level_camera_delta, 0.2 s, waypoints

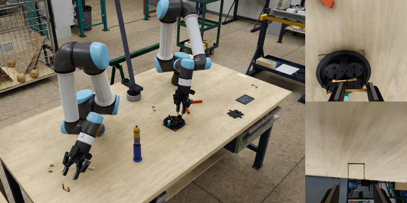R -374 997 1003, -36 65 -67, 88 0 -48, 53. L 168 964 1496, -12 95 -27, 68 -13 -73, 35. Camera 1067, 0 52 85, 100 0 0

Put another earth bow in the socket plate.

R499505498499500500500 L500500500500500500491
